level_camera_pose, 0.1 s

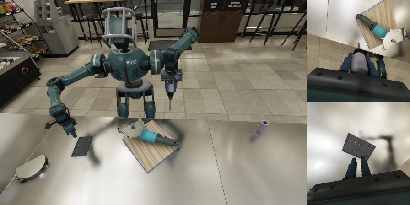R -531 724 543, 0 100 0, -64 -1 77, 14. L 69 511 676, -1 100 0, -100 -1 2, 38. Base. Camera 1618, -4 67 74, 100 6 0
R367681386500600500436499577014 L517628419499600500400499502038 B500500500

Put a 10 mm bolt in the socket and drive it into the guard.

R368682385503600502438501579017 L517628419499600500400499502000
